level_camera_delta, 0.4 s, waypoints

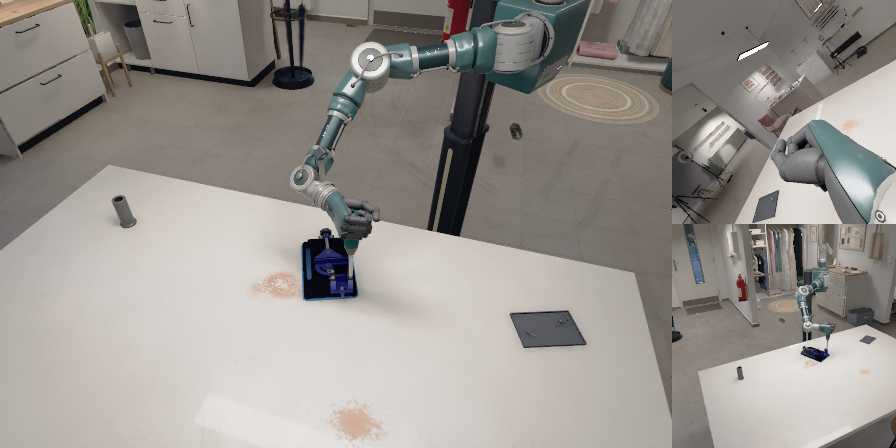R 102 629 713, 97 10 -21, -21 -2 -98, 0, tips 35 65 102, 20 40 66, 5 36 69, -9 30 66, -21 29 65. Base. Camera 886, 0 66 75, 100 0 0

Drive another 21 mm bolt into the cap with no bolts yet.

R500499499500500500500t500500500i500506492m500507488r499513487l500510482 B500500500
